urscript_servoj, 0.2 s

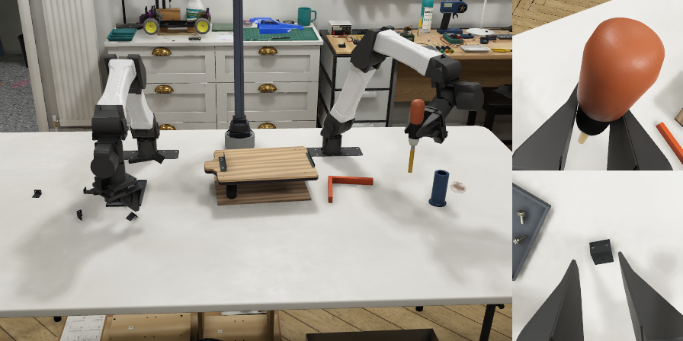R joints -4 37 75 68 90 42, 455 -296 37, 0 0 -100, 72 69 0, 37. L joints -39 22 80 67 29 103, 479 425 248, 63 -62 -47, -70 -71 -1, 29. Camera 1876 -40 835, -90 5 -44, 5 100 0
servoj([-0.0652, 0.6385, 1.3134, 1.1925, 1.5674, 0.7395]) # right
rq_move(130) # right
servoj([-0.6881, 0.3781, 1.3892, 1.1690, 0.5013, 1.7931]) # left
rq_move(155) # left

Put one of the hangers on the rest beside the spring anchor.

servoj([-0.0652, 0.6386, 1.3135, 1.1919, 1.5692, 0.7413]) # right
servoj([-0.7990, 0.3780, 1.3893, 1.1696, 0.5013, 1.7940]) # left
rq_move(190) # left
